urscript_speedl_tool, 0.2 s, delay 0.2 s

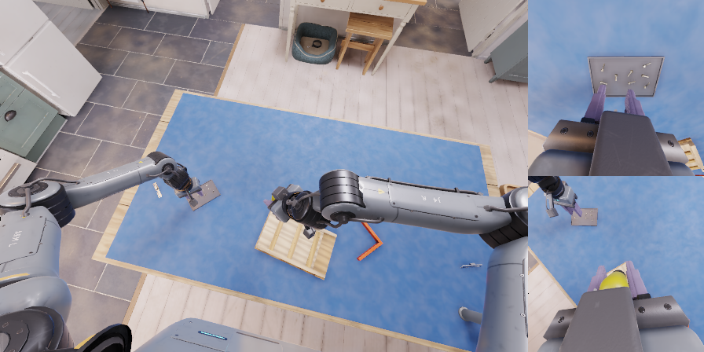R 30 605 160, -35 87 35, 70 0 72, 37. L -310 871 248, 2 100 -3, 93 -1 37, 37. Base. Camera 933, 0 93 36, 100 0 0

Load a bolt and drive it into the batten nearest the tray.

speedl(in_tool([0.000, 0.000, 0.000, 0.00, 0.00, 0.00]), a=5) # right
rq_move(254) # right
speedl(in_tool([0.003, -0.002, 0.051, 0.01, 0.00, -0.11]), a=5) # left
rq_move(146) # left
set_base([0.000, 0.000, 0.00])
